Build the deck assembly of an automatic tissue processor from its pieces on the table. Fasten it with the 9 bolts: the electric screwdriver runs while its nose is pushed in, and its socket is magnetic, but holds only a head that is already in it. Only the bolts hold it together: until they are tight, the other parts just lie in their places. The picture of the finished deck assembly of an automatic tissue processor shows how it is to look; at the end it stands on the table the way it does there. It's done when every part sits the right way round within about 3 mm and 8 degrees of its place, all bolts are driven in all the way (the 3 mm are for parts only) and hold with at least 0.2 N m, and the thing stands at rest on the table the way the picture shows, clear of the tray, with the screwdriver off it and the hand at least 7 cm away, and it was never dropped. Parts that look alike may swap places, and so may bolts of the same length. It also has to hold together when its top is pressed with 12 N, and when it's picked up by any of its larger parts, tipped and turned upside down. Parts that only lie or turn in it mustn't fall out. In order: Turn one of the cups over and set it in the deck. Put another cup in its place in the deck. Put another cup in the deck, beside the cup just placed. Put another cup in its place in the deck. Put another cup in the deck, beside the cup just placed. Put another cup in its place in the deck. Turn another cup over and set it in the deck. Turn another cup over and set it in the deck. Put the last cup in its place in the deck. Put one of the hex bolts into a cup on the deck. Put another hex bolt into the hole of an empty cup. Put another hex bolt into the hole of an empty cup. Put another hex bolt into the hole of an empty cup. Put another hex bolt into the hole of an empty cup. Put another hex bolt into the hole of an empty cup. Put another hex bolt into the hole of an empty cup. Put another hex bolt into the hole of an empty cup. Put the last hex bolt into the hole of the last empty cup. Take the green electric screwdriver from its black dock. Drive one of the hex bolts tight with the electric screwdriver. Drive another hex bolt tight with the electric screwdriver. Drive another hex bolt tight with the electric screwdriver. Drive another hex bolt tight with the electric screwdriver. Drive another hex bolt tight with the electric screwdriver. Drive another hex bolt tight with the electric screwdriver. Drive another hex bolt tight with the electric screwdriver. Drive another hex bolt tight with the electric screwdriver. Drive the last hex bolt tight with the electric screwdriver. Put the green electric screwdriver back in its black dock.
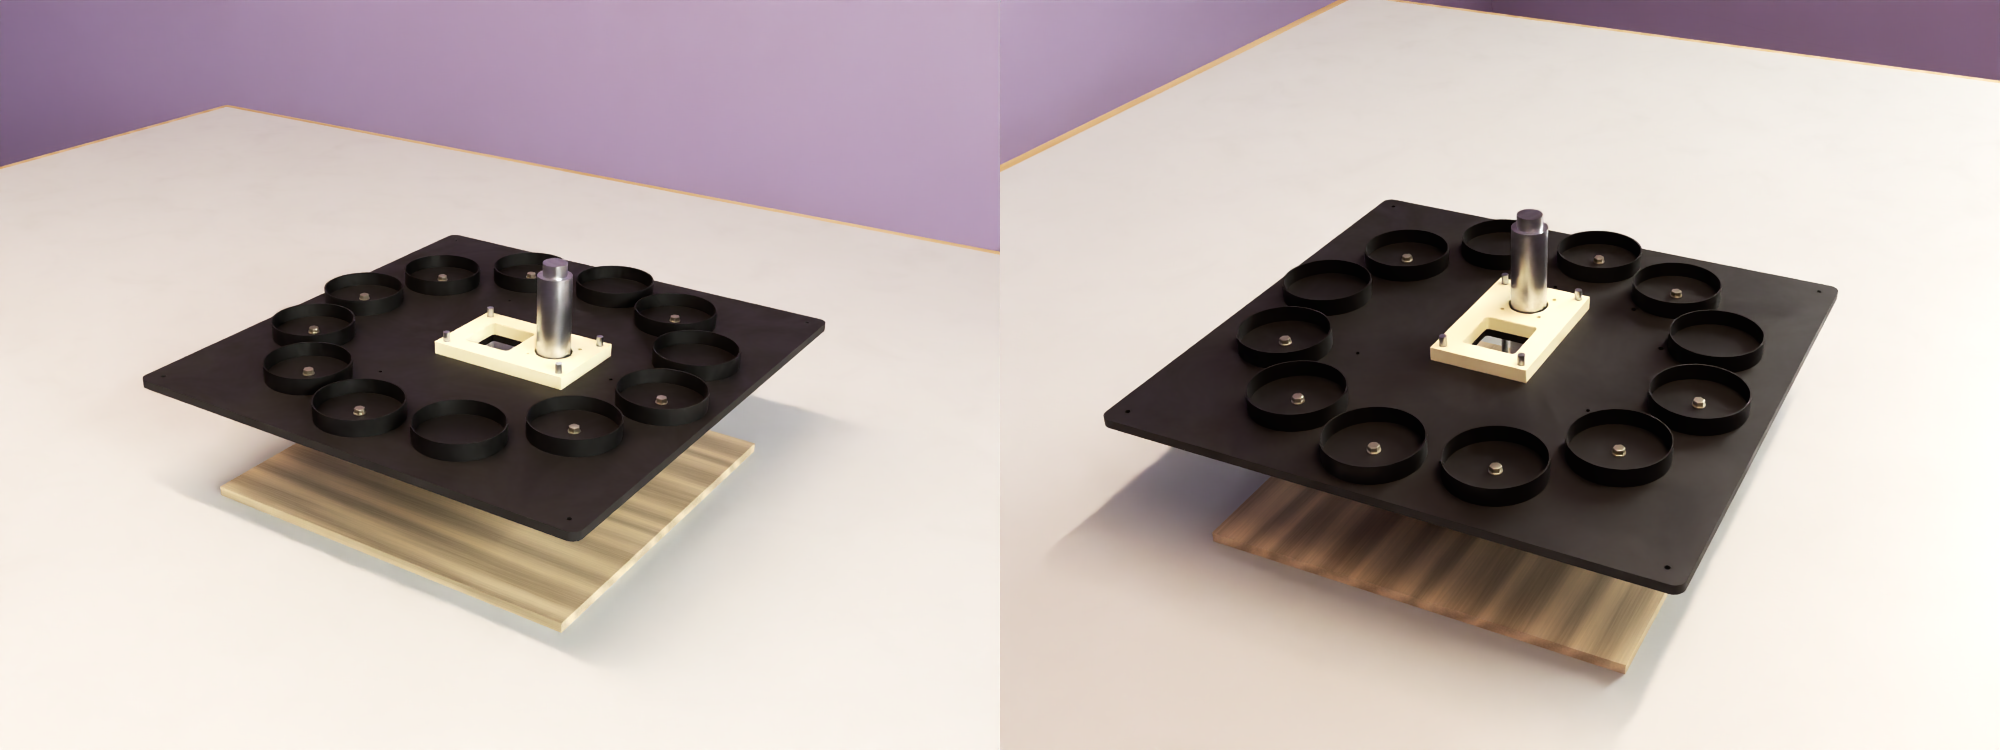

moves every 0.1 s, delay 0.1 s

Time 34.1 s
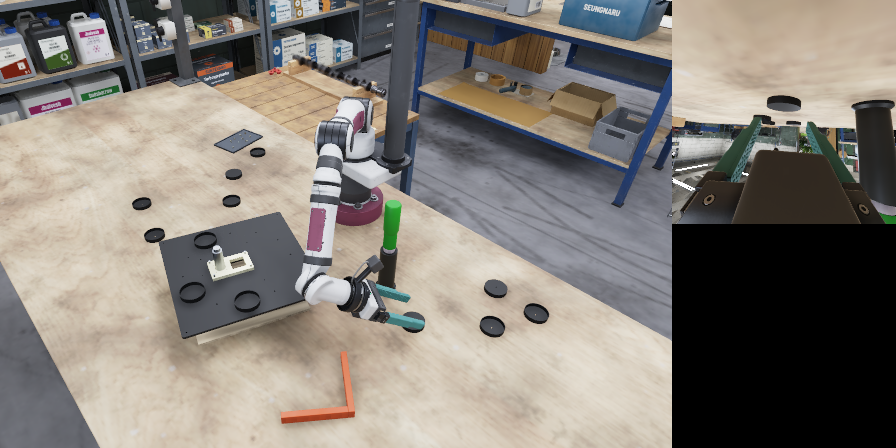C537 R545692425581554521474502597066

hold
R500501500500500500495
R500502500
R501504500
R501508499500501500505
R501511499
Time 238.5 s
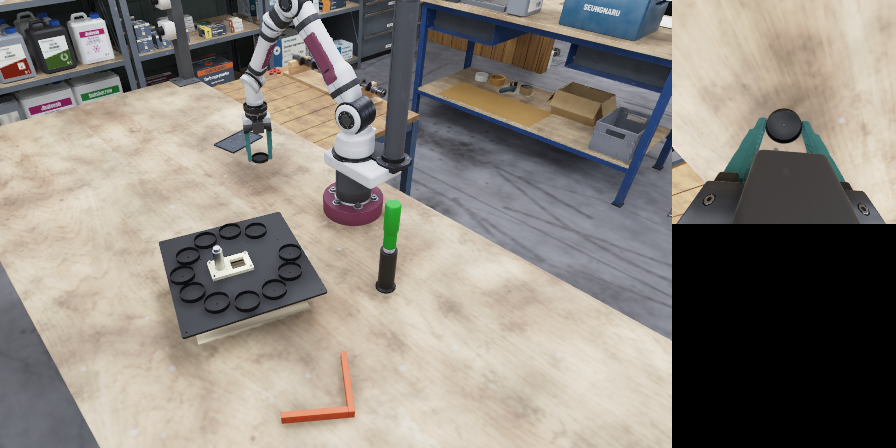C537 R443688580501600500404501473051

R510490449
R510491449
R510491449
R511490449498501500500
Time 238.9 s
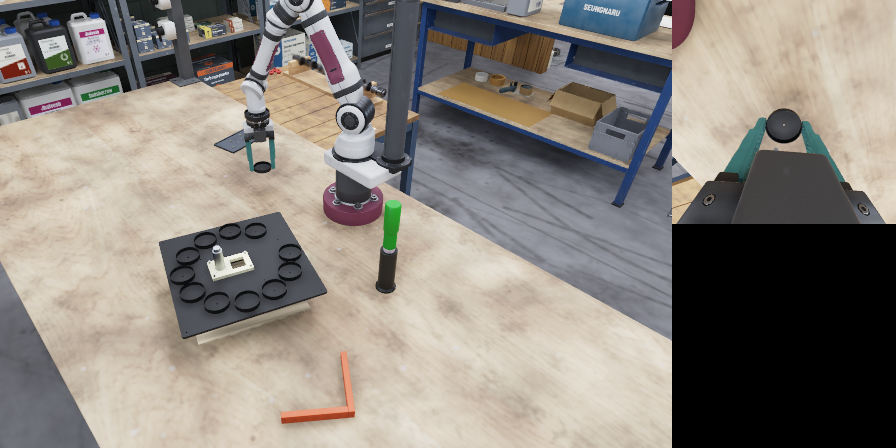C537 R449684556502600500403502474051

R511490448
R511490448
R512489448
R512489448498501499500
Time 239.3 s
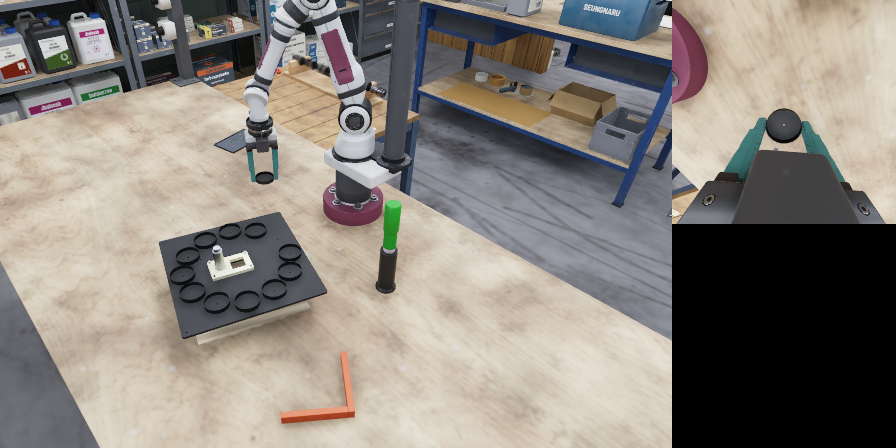C537 R454679534501600500403501475051

R511491449
R511491449
R512491450
R512492449497501499500
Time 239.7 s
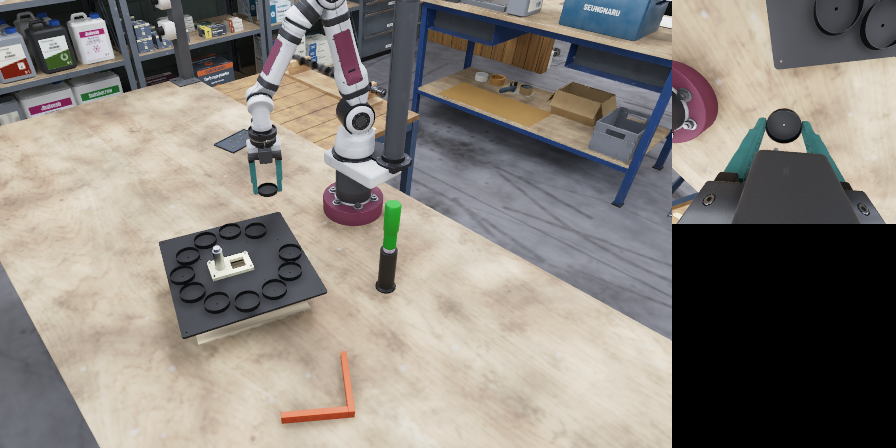C537 R459675513501600501403502476051

R512493448
R512494447
R511495448
R510498449498501499500
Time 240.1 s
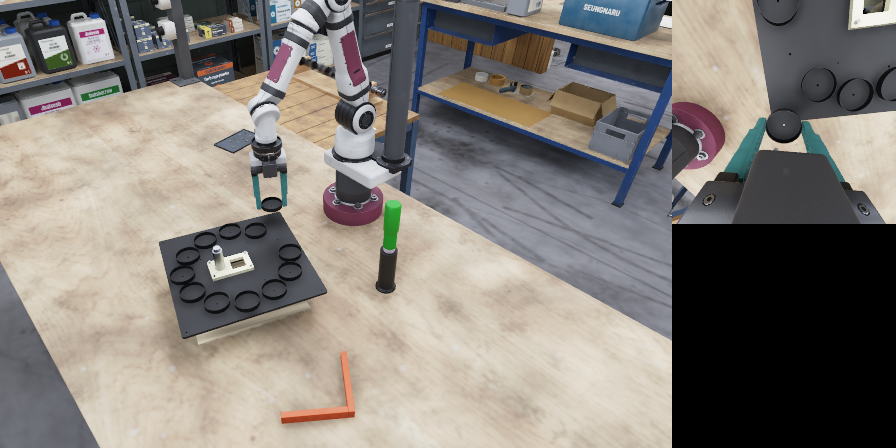C537 R464672491501600500403501476051

R509503454
R507508465
R505511478
R502509489
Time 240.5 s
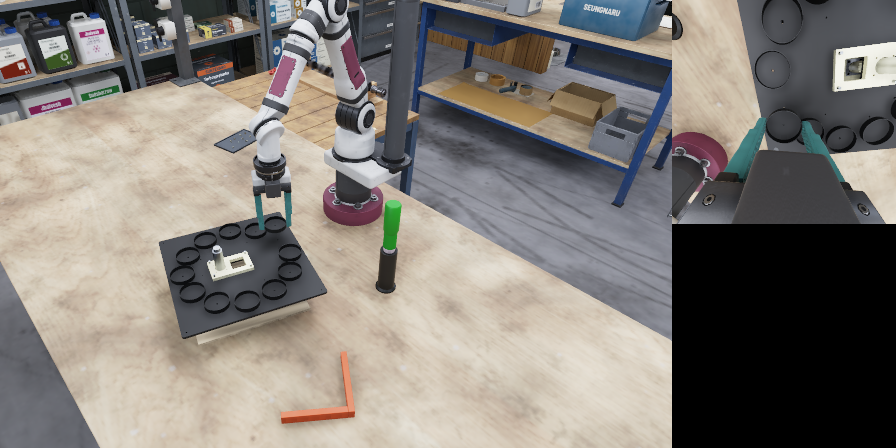C537 R468673472502600500403502477051

R501506496
R500503499
hold
hold
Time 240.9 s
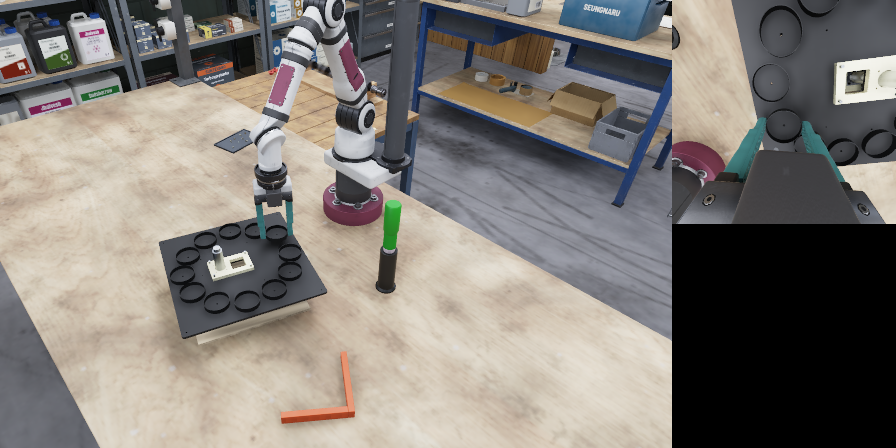C537 R468675469502600499403502477051

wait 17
R500501500
R500503500
R501505500
R501506500
R501506500
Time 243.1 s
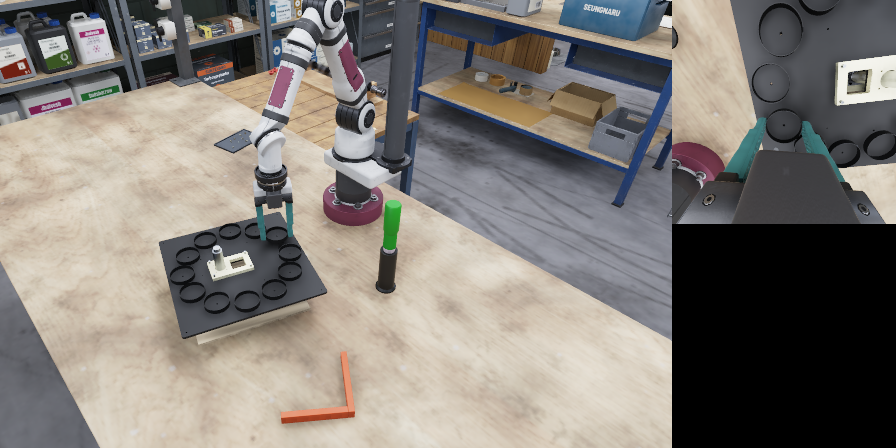C537 R469676469502600499403502477051

R500505500
R500503500
hold
R500500500500500500515
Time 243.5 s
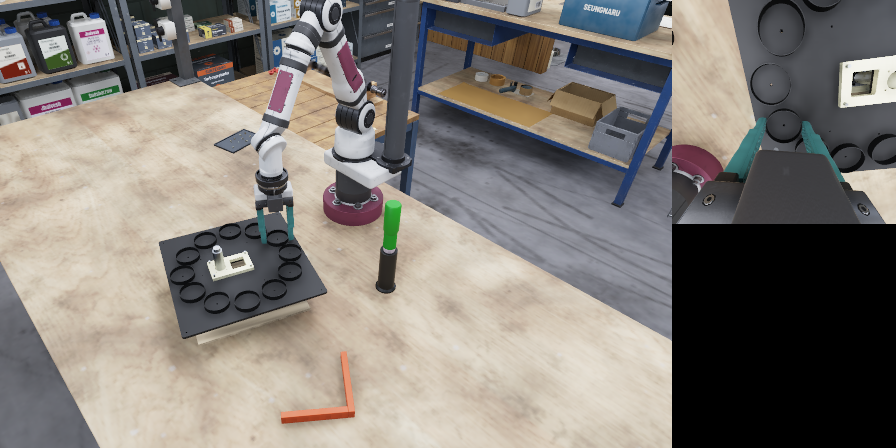C537 R469679469502600499403502477051

R500500500500500500508
hold
hold
hold
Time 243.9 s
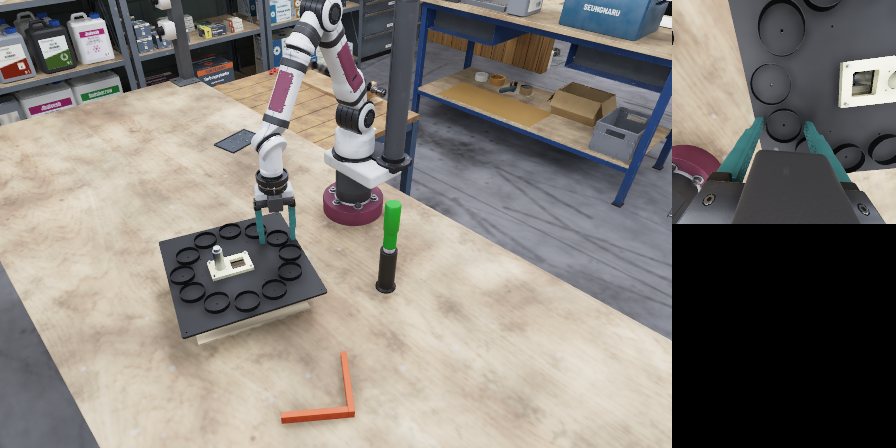C537 R469679469502600499403502477059

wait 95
R500499500
R500496501
R500491502500501500500
R498487505500503500495
R496484513500507500500
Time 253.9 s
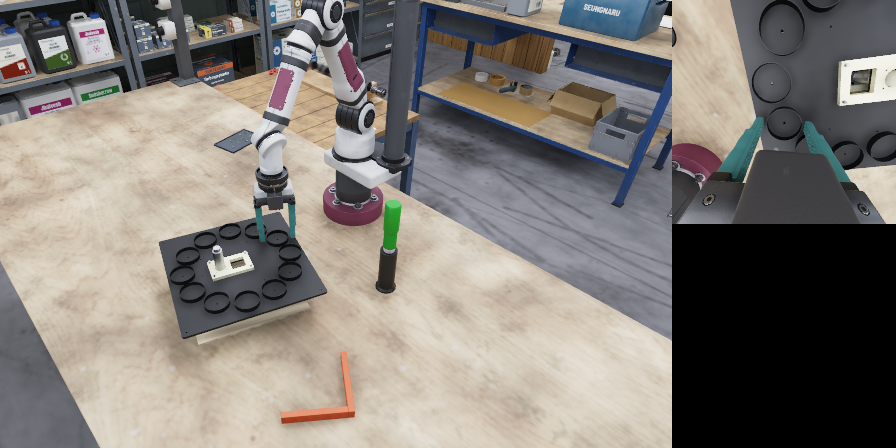C537 R469677470502600499402502478059

R495485522500511501500
R493491530500515502500
R491498536501518502495
R491502538501519501500
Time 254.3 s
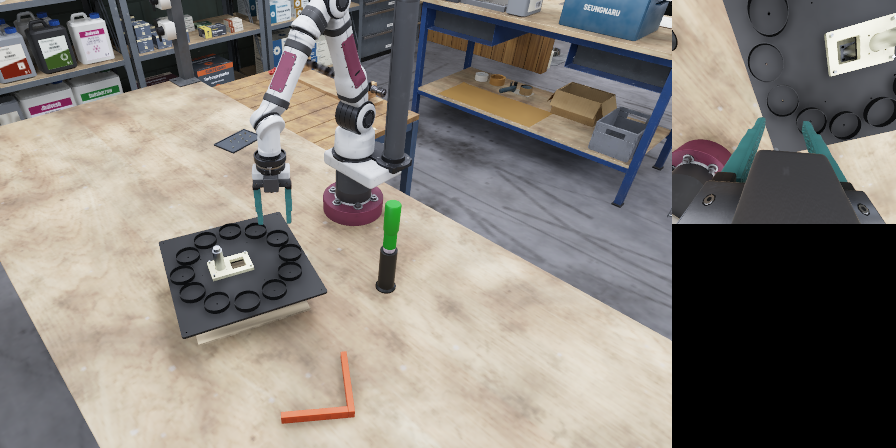C537 R467671478501600497400500493054

R491504539500519501495
R491504540500519502500
R491504540501520502495
R490505540501520502500
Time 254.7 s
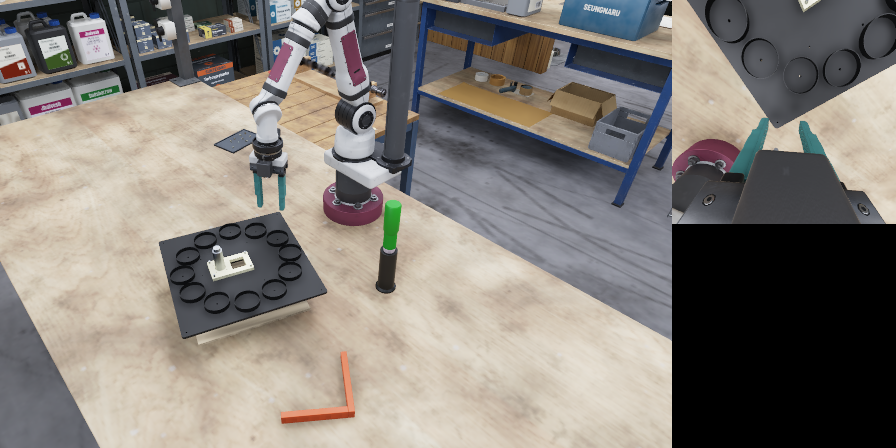C537 R462672495498600496402499522044

R491506540501519502495
R492506538502519502500
R492506537502519502495
R491506538501519502500
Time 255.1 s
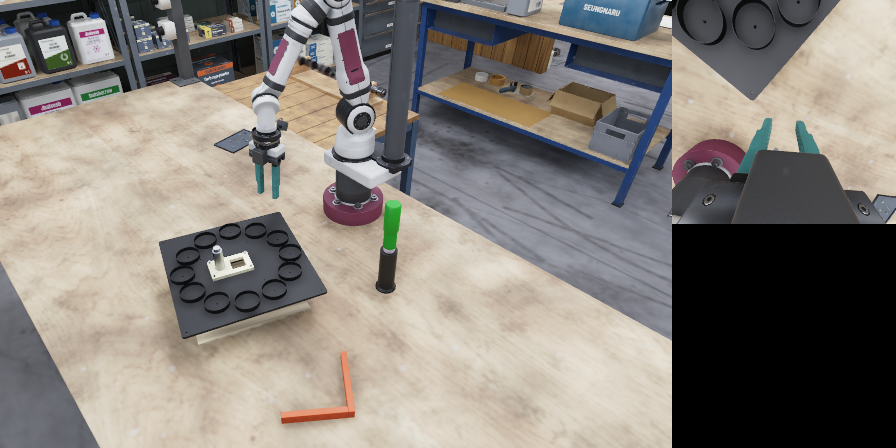C537 R458675511495600496413497549034

R489505539501520502495
R490505539501520502500
R491505539501519502496
R490505540502519502500
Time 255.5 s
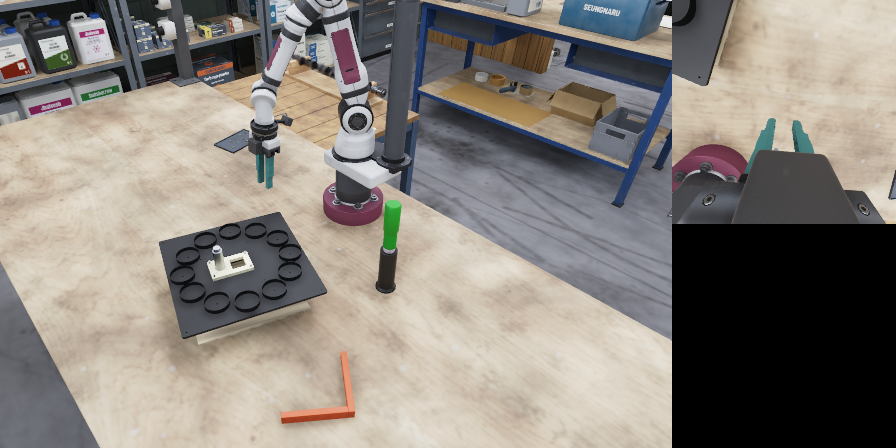C537 R454677525492600497428496569024

R490505540502519502500
R490505540501519502500
R491505541501520502500
R492505540501520501500
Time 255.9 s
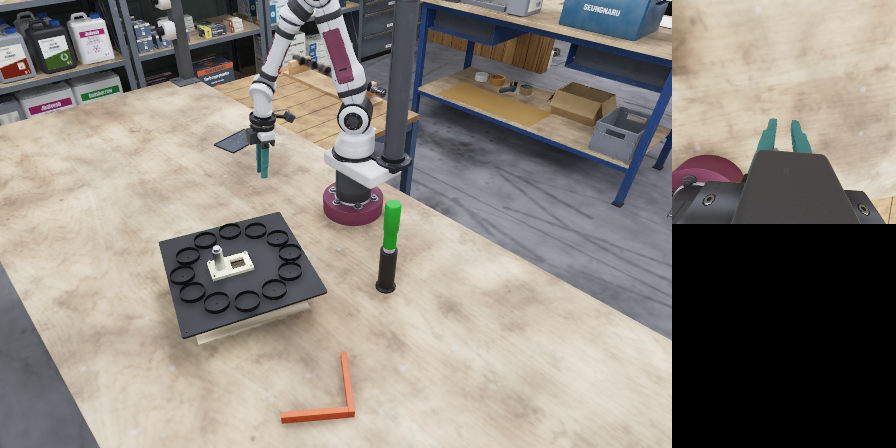C537 R449679544489599499454495588020

R491505539501520501500
R490505539501519502500
R491505540501519502500
R491505540501520502500
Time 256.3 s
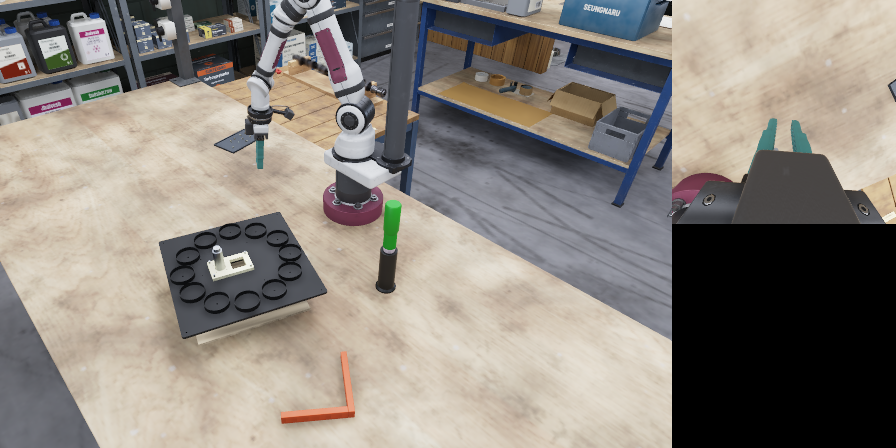C537 R445682560488599502481496598020

R491505540501520501500
R491504539501519501500
R491505540501519502500
R490505540501519502500
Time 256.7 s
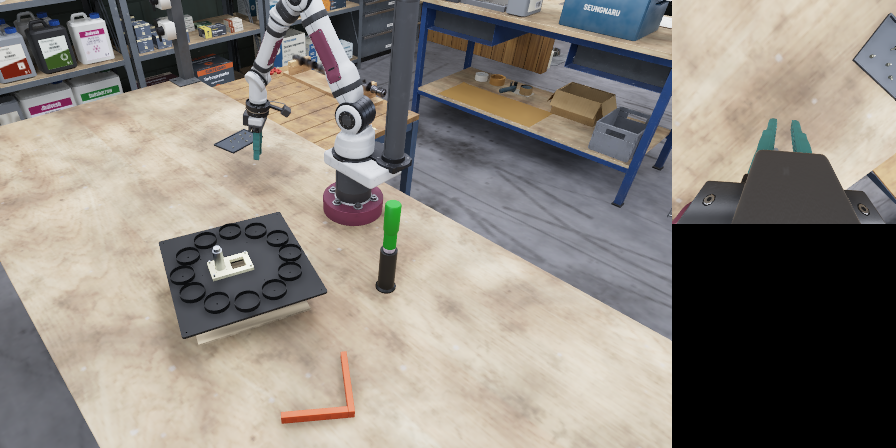C537 R441684577487599505510496599020

R490506539501520501500
R490506539501520501500
R490505539501519502500
R490504539501519502500
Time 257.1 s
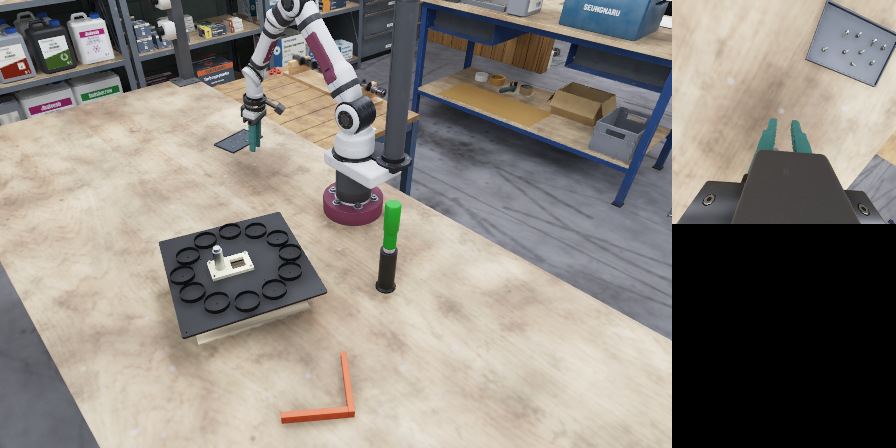C537 R436686594487599508538497592020

R491504539501520502500
R491506540501520502500
R490507540501519502500
R490505540501519502500
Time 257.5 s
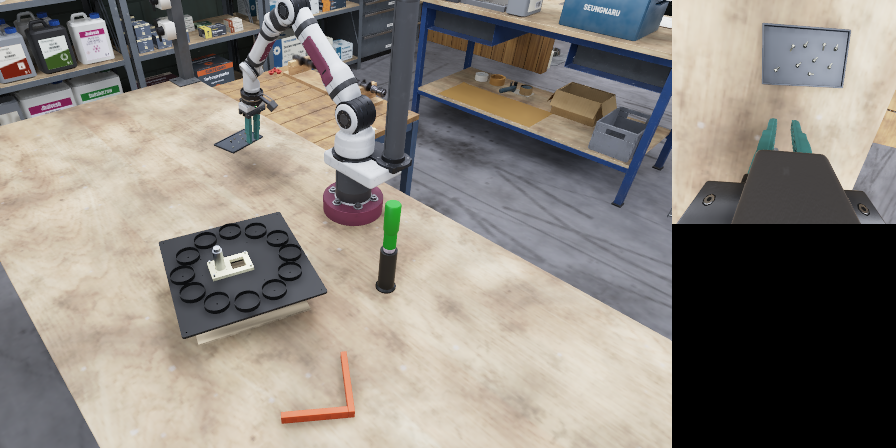C537 R432688609488599511560498580020

R490505539500519502500
R490506538500519502500
R490507535501518502500
R493510528501514502500
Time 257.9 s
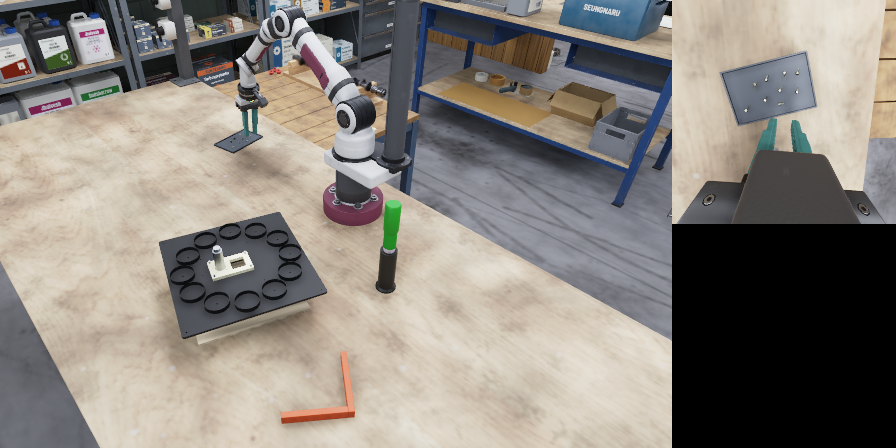C537 R427690627490599514582501557020

R495511519501510502500
R497509510
R499507504501502500500
hold
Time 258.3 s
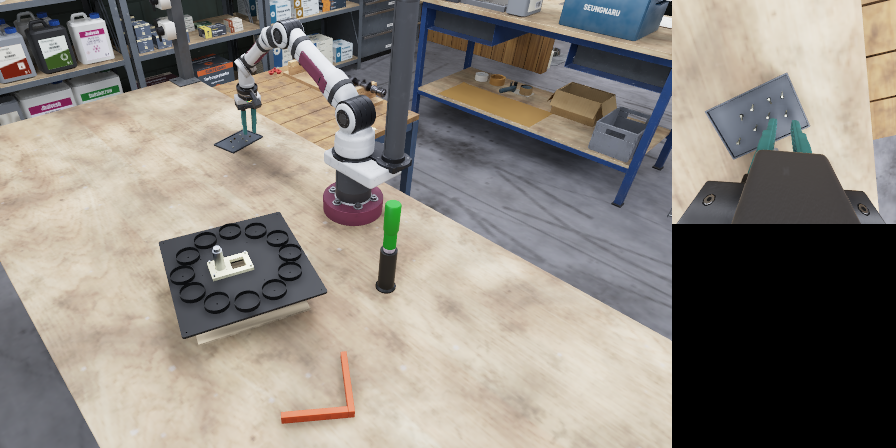C537 R425694636490598515590502544020

hold
hold
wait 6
R500500500500500500495
R500501501500501500500
